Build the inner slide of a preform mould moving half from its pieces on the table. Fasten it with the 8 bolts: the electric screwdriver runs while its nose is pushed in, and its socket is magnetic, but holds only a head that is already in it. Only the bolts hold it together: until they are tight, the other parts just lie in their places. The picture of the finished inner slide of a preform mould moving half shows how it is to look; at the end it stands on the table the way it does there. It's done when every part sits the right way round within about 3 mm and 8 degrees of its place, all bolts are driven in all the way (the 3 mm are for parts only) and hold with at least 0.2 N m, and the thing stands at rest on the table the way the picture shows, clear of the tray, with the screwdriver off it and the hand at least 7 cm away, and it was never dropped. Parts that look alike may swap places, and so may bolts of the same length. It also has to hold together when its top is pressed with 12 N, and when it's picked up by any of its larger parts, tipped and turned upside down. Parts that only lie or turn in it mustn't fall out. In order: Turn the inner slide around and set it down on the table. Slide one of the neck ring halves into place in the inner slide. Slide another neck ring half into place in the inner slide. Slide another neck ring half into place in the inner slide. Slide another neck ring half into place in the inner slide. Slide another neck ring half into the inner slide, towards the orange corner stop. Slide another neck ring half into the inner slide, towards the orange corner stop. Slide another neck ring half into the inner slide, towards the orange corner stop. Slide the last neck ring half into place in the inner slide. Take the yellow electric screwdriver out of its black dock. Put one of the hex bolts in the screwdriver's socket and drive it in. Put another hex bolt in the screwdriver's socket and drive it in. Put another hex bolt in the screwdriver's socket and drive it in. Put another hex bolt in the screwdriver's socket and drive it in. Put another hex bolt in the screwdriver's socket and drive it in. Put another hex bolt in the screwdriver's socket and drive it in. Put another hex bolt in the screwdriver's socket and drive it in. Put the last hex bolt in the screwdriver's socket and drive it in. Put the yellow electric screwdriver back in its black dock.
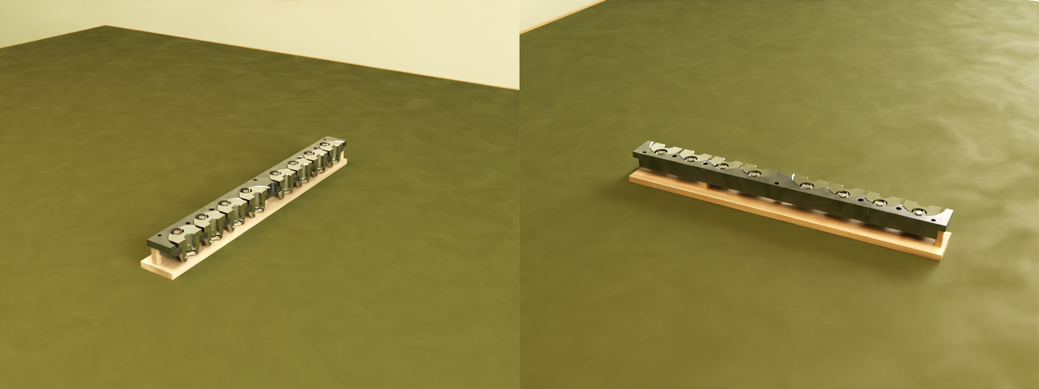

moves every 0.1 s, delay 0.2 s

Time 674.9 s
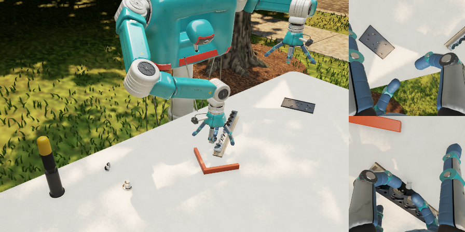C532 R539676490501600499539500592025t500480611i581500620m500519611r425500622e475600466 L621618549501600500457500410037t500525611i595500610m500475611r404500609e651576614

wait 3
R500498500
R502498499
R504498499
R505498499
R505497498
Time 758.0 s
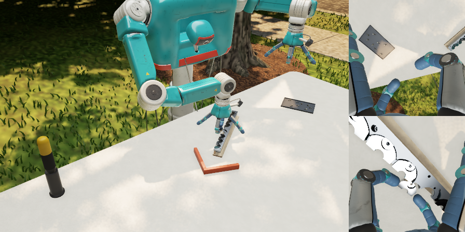C532 R549679512499600499463499407028t500479611i596500608m500521611r405500610e480627487 L621618549501600500457500410037t500525611i595500610m500475611r404500609e651576614

Rt500500499m500498499
Rt500502498i497500503m500496497r502500502
Ri496500504r504500504
Rt500503499i495500504m500496498r505500504
Ri495500504r505500504
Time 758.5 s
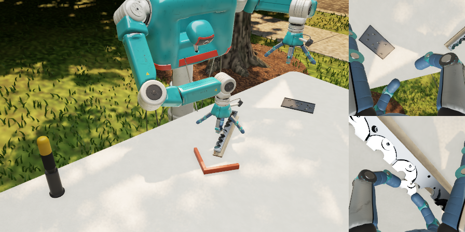C532 R549679512500600499463499407026t500479610i595500609m500519611r405500609e480627487 L621618549501600500457500410037t500525611i595500610m500475611r404500609e651576614

Ri495500504r504500503
Ri495500504r505500503
Ri495500503r504500503
Ri498500501r504500503
R499497500t500504498i499500501m500494497r505500503e500497497
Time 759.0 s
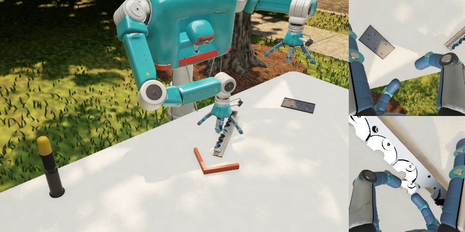C532 R549679512500600499463499407026t500480611i588500615m500519611r412500615e480627487 L621618549501600500457500410037t500525611i595500610m500475611r404500609e651576614

R499493500t500505497i495500503m500492496r504500502
R499490499r503500502
R498490496t500506497i497500502m500491496r505500502
R496492492i497500502r505500503
R495495489500501499500i497500502r504500502
